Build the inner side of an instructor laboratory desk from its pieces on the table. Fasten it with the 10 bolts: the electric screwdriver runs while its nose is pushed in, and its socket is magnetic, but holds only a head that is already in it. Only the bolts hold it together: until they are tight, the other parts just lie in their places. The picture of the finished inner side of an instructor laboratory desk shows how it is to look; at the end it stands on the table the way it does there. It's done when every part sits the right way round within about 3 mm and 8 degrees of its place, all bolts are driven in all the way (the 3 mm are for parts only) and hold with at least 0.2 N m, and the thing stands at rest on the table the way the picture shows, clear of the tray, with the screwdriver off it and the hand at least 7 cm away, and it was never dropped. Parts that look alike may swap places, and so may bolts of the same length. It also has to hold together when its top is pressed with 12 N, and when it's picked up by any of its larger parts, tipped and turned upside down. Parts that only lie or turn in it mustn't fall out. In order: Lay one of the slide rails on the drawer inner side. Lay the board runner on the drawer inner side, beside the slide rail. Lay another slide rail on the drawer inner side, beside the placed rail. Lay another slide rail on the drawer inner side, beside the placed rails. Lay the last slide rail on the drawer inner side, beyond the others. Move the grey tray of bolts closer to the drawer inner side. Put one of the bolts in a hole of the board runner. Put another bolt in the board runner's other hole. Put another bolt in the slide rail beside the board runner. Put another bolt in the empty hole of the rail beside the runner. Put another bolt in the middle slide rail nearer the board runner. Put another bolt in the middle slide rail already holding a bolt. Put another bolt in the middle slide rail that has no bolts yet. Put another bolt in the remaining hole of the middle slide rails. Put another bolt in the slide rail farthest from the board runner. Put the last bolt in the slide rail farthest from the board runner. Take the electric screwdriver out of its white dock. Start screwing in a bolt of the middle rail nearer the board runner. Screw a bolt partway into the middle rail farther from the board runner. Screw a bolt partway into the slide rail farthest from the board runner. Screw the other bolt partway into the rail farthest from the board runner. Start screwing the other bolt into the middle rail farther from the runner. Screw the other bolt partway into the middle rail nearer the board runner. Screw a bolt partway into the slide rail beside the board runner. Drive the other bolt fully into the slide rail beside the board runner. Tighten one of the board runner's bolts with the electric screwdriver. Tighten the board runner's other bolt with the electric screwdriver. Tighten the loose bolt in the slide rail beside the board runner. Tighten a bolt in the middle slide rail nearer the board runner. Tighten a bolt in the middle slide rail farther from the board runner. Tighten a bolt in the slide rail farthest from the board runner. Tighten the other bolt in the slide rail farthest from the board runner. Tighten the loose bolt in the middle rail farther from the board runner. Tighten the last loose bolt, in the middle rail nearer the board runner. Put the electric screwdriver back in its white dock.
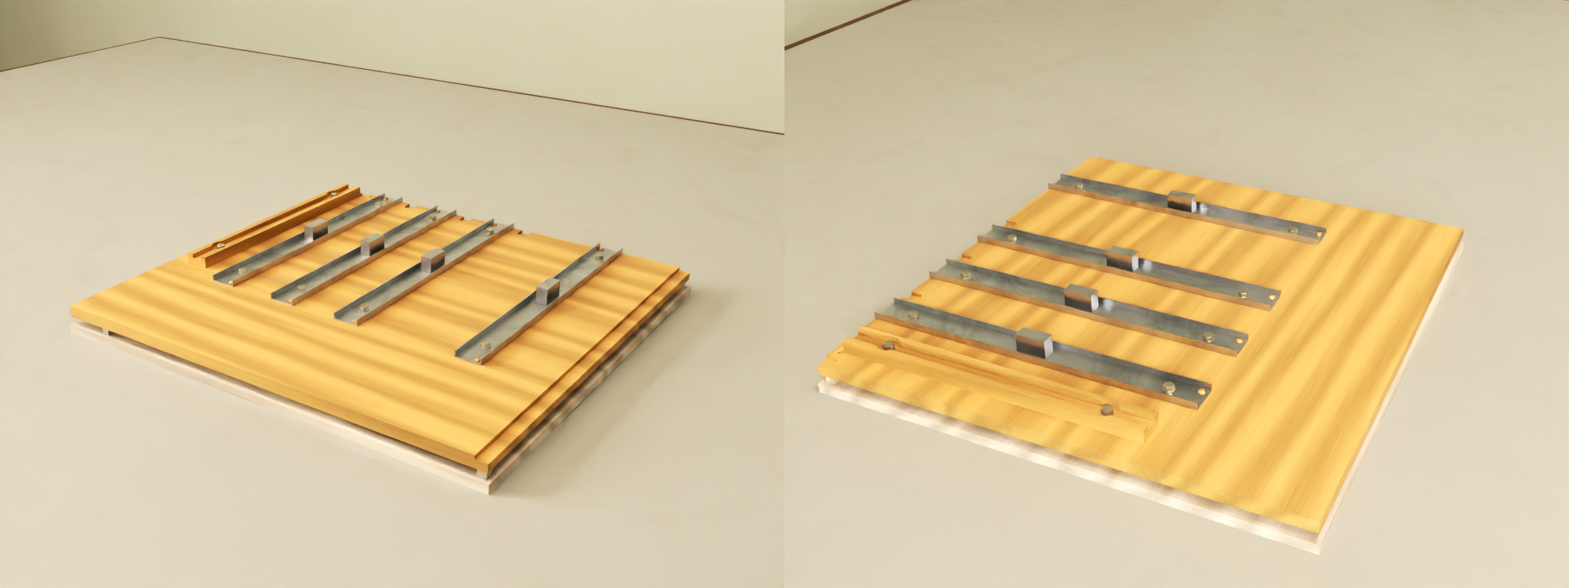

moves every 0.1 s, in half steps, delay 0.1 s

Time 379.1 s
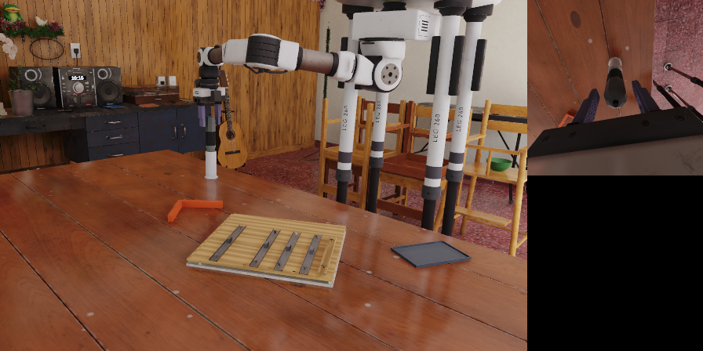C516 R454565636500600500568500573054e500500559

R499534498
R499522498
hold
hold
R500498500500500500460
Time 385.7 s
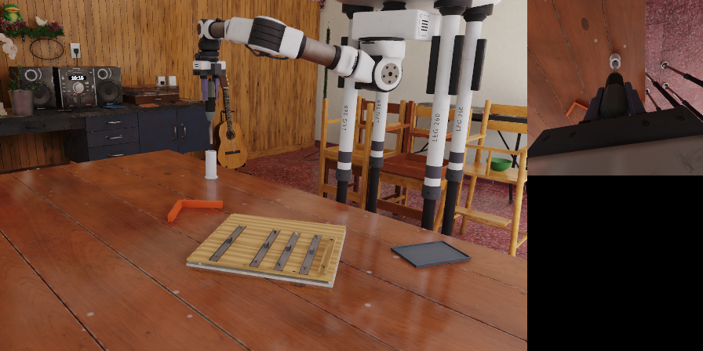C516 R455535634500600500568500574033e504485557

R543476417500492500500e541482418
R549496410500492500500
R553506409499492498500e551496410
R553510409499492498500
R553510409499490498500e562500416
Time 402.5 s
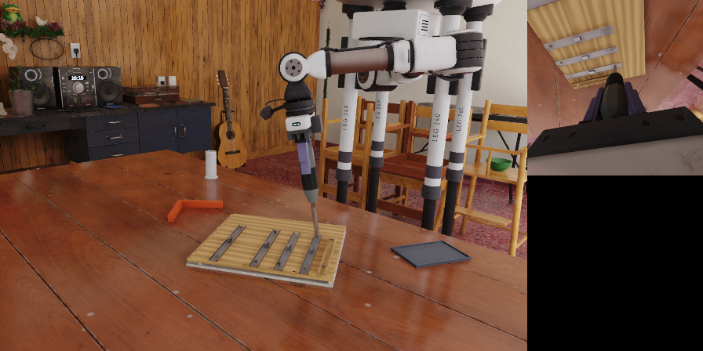C516 R528565491515599496527500596033e607498496

R529496493505500519500
R526496494504500516500
R516498496502500510500
hold
hold
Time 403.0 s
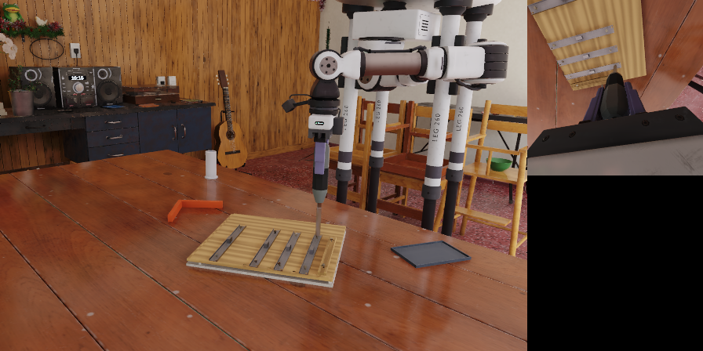C516 R534565490500600500527500596033e624504501

hold
hold
hold
hold
hold
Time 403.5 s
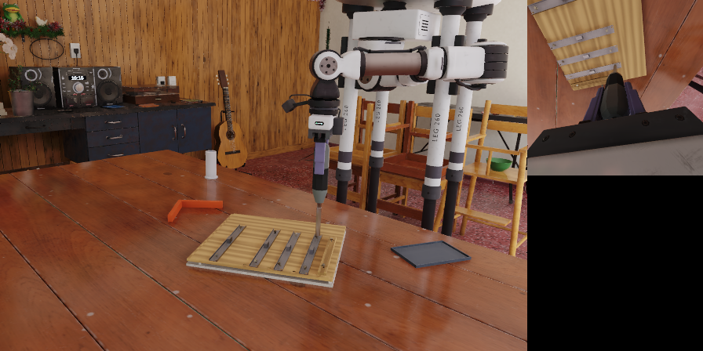C516 R534565490500600500527500596033e624504501

hold
R498500501
R498502501
R500504500e500496500
R502508499
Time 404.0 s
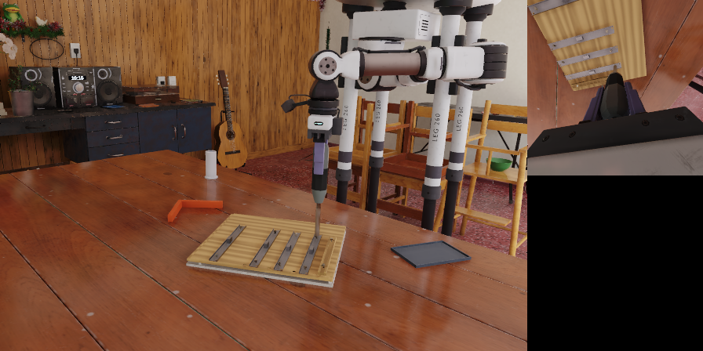C516 R533565490500600500527500596033e623504500

R502510499
R502512499
R500512500
hold
hold
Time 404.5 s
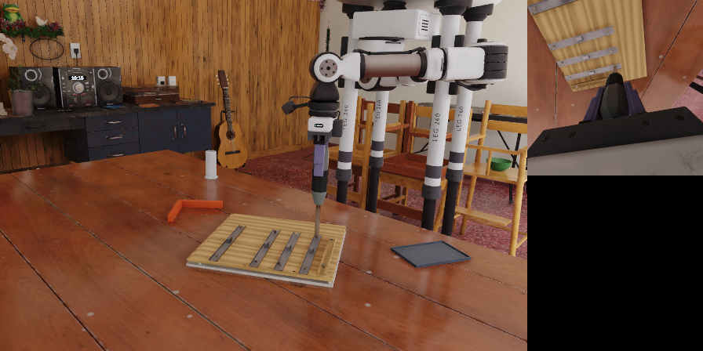C516 R533566490499600500527500596033e623504500

R502508499
hold
hold
hold
hold
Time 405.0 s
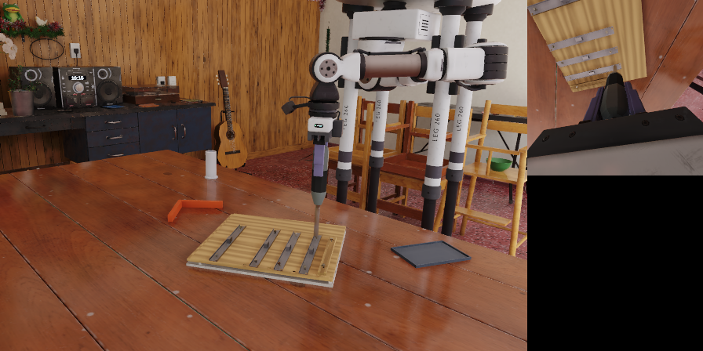C516 R533566490499600500527500596033e623504500

hold
hold
hold
hold
hold
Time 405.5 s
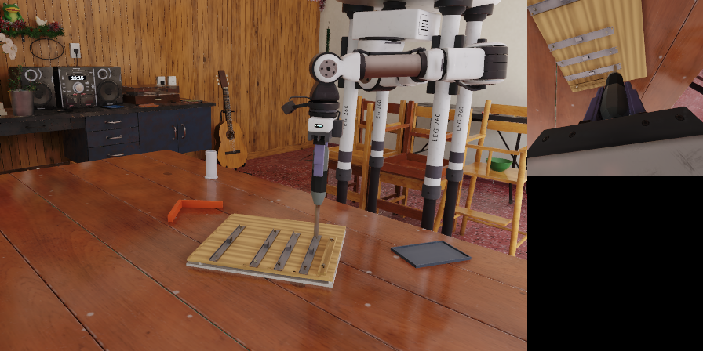C516 R533566490499600500527500596033e623504500

hold
hold
hold
hold
hold
